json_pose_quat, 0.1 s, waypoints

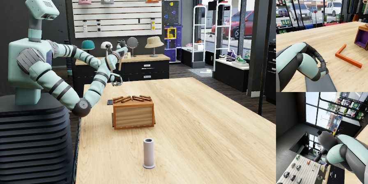R 514 37 410, -7 85 51, 99 12 -6, 0, tips 11 47 97, 17 25 96, 5 35 64. L 495 179 114, -3 -68 -73, -99 10 -5, 0, tips 15 -33 90, 16 -44 91, 6 -36 59. Base. Camera 355 -1507 543, 16 95 -27, 99 -17 -3
{"right": {"position": [0.514, 0.037, 0.410], "rotation": [0.661, -0.346, -0.351, -0.566], "gripper": 0.000, "thumb": [0.011, 0.047, 0.097], "index": [0.017, 0.025, 0.096], "middle": [0.005, 0.035, 0.064]}, "left": {"position": [0.495, 0.179, 0.114], "rotation": [0.256, 0.616, -0.697, 0.263], "gripper": 0.000, "thumb": [0.015, -0.033, 0.090], "index": [0.016, -0.044, 0.091], "middle": [0.006, -0.036, 0.059]}, "base": [0.000, 0.000, 0.000]}

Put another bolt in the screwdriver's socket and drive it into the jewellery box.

{"right": {"position": [0.514, 0.036, 0.410], "rotation": [0.660, -0.348, -0.351, -0.566], "thumb": [0.017, 0.058, 0.092], "index": [0.019, 0.018, 0.090], "middle": [0.005, 0.035, 0.061]}, "left": {"position": [0.495, 0.175, 0.119], "rotation": [0.268, 0.616, -0.686, 0.279], "thumb": [0.015, -0.033, 0.089], "index": [0.015, -0.044, 0.092]}, "base": [0.000, 0.001, 0.000]}
